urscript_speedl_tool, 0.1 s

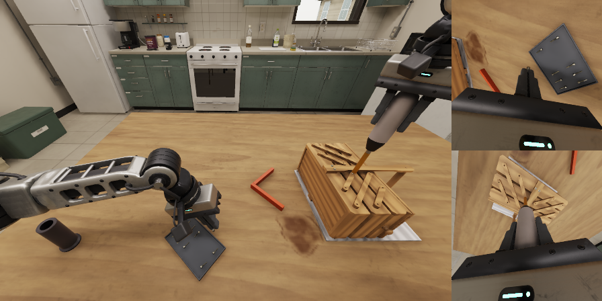R 356 172 316, 9 99 9, -69 0 72, 36. L -32 404 208, 40 92 -2, -91 40 7, 2. Base. Camera 485, 0 62 78, 100 0 0

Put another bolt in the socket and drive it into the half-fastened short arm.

speedl(in_tool([0.000, 0.000, 0.000, 0.00, 0.00, 0.00]), a=5) # right
rq_move(195) # right
speedl(in_tool([-0.047, -0.132, -0.022, 0.74, 0.14, -1.15]), a=5) # left
rq_move(255) # left
set_base([0.000, 0.000, 0.00])
